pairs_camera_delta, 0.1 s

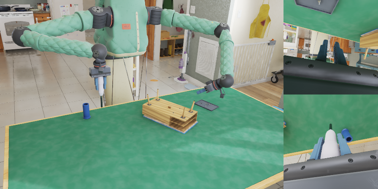R -236 -42 1362, -3 91 42, -89 16 -42, 35. L 403 -18 1653, -69 33 65, -61 22 -76, 17. Base. Camera 766, 2 -91 -42

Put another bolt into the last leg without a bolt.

R: position x=+0 y=-1 z=+0 grip=-34 | L: position x=+28 y=+26 z=+19 rotation rx=+6.4 ry=-1.8 rz=+1.4 grip=-3 | base forward=+0 left=+0 turn_left=+0.0
